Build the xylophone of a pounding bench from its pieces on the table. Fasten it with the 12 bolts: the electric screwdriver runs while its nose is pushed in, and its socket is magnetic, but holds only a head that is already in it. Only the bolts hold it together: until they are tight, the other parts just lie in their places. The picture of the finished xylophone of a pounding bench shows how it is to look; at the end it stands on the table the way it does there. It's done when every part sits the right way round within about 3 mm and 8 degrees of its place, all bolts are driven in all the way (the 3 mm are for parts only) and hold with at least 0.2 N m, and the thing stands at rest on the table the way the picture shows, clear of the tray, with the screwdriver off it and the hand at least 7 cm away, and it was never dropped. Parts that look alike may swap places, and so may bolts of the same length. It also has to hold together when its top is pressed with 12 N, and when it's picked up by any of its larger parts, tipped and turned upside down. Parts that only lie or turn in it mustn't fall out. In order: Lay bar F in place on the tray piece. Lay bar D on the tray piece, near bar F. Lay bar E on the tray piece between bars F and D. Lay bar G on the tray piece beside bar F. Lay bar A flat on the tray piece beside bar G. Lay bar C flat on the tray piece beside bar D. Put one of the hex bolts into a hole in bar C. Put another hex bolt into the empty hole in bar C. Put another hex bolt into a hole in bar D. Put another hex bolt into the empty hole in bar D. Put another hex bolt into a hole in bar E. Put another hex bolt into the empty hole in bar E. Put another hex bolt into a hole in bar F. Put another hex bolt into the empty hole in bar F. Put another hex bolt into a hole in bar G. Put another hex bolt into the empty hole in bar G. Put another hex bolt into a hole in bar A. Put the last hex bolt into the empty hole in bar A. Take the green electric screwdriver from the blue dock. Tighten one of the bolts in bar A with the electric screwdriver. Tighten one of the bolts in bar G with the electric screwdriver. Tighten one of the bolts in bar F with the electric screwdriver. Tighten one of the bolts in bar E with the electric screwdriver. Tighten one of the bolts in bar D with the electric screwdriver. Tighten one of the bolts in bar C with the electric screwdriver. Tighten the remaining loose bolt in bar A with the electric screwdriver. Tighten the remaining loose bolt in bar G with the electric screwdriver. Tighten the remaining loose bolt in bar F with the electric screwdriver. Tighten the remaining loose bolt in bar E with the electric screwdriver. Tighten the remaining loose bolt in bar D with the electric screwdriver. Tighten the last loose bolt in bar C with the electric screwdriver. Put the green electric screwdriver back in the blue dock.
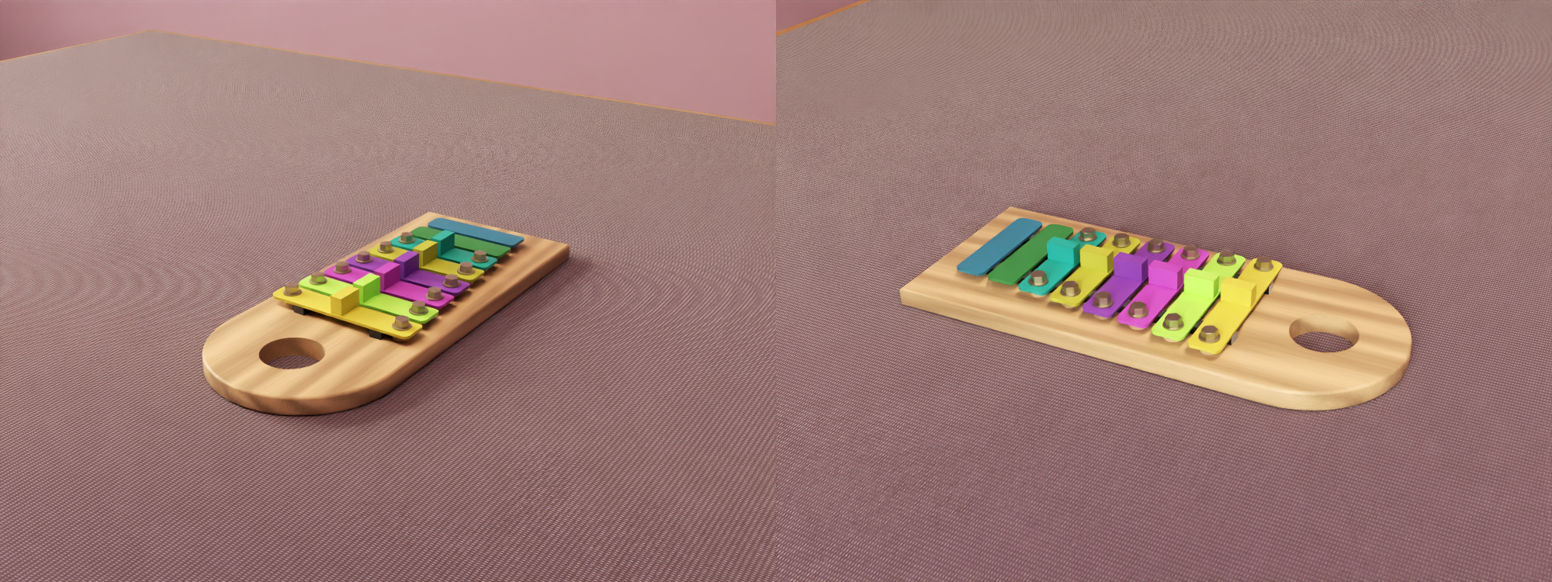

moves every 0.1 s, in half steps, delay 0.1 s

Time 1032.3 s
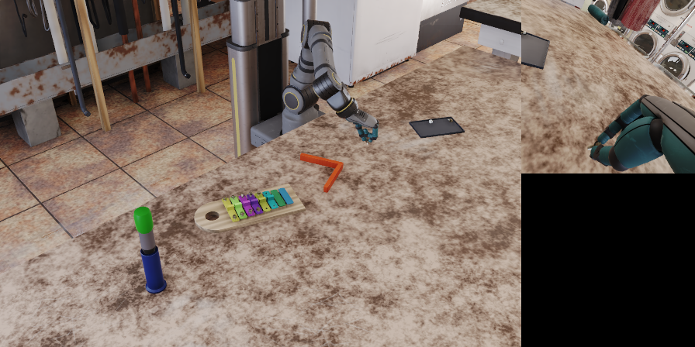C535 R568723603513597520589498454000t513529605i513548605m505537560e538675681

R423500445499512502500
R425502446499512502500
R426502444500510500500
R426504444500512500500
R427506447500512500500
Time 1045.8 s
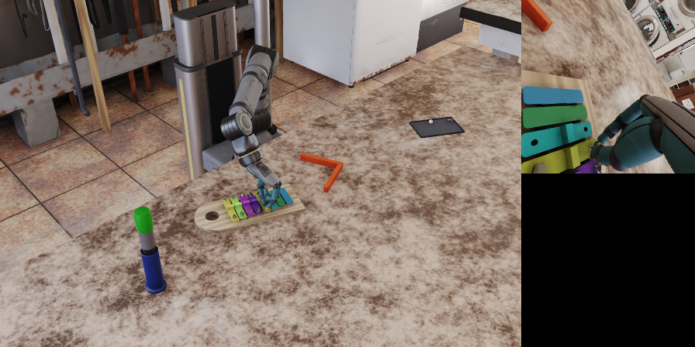C535 R497733544489599491581504441000t513529605i513548605m505537560e496677637

hold
Rt500501500i500499500
Rt500501500i500499500
Rt500499500i500501500
Rt500498500i500502500
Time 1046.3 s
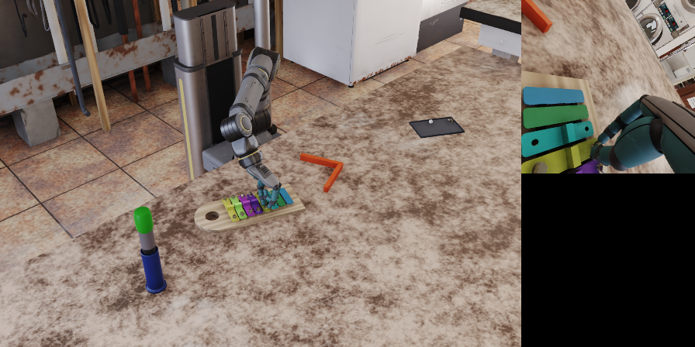C535 R497733544489599493581505441001t513529605i513548606m505537560e496677636

Rt500497500i500503500
hold
Rt500499500i500502500m500500501
hold
Rm500500502
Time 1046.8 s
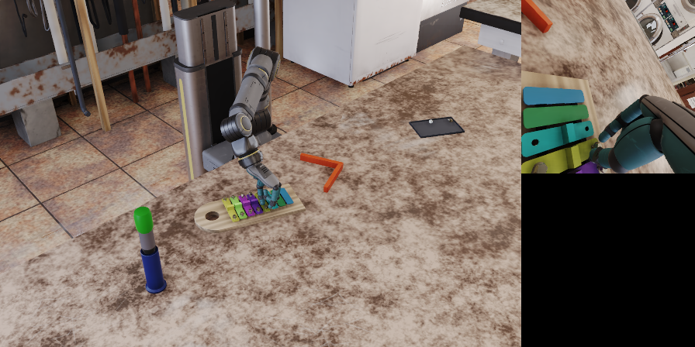C535 R497733544489599493581505441005t513526605i513551606m505537561e496677636

hold
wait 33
R501494498e507496500
R501480498e507482500
R501462498e505462499
R500444500e502442501
